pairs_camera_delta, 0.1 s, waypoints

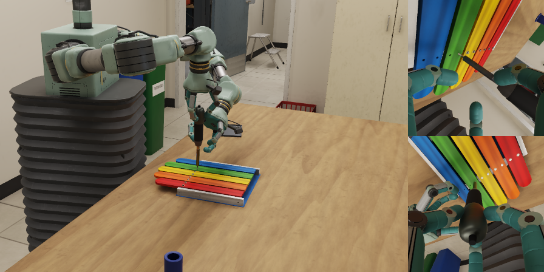R -19 -65 1478, -3 89 46, -99 3 -13, 28, tips 0 -25 144, 18 9 143, -18 10 143. L -5 32 1574, -40 79 -47, 63 -14 -77, 49, tips 0 33 134, 28 -16 134, -28 -16 133. Base. Camera 1421, 2 -94 -34

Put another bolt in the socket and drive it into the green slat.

R: position x=-4 y=+2 z=-6 rotation rx=+0.0 ry=+0.0 rz=+0.1 grip=-14 thumb thumb_x=-1 thumb_y=+17 thumb_z=-8 index index_x=-14 index_y=-8 index_z=-7 middle middle_x=+16 middle_y=-11 middle_z=-10 | L: position x=+0 y=+0 z=+0 rotation rx=-0.1 ry=+0.1 rz=-0.1 grip=+1 thumb thumb_x=+0 thumb_y=+0 thumb_z=+0 index index_x=+1 index_y=+0 index_z=+0 middle middle_x=-1 middle_y=-1 middle_z=+0 | base forward=+0 left=+1 turn_left=+0.0
